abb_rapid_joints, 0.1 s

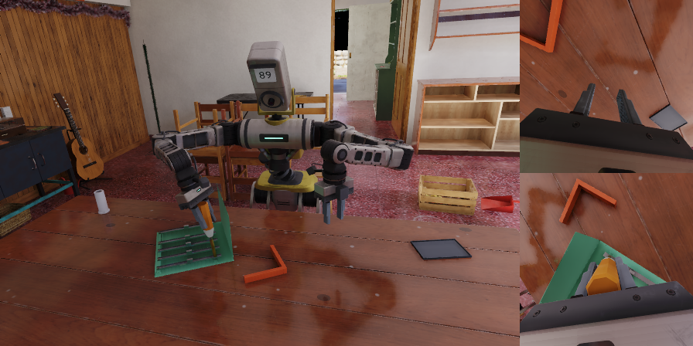R joints 95 35 -90 79 -73 80 150, 529 -122 908, 3 33 -94, 96 -27 -7, 33. L joints 83 52 -70 101 -92 106 -89, 447 257 910, 0 1 -100, -69 72 1, 40. Torso joints 306. Base. Camera 1347 304 1417, -89 -27 -37, -26 96 -6
T_ROB_R: MoveAbsJ [95.2,35.1,-89.7,78.9,-73.2,79.8,149.6], vmax, fine, tool0;
T_ROB_R: g_MoveTo 32.5;
T_ROB_L: MoveAbsJ [82.9,52.5,-69.5,100.9,-91.8,105.7,-88.9], vmax, fine, tool0;
T_ROB_L: g_MoveTo 40.1;
Set_torso [305.6];
Set_base [0.0,0.0,0.0];

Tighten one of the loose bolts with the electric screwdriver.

T_ROB_R: MoveAbsJ [91.5,36.3,-86.5,71.3,-66.5,81.2,141.2], vmax, fine, tool0;
T_ROB_R: g_MoveTo 22.6;
T_ROB_L: MoveAbsJ [82.9,52.5,-69.5,100.8,-91.8,105.7,-88.9], vmax, fine, tool0;
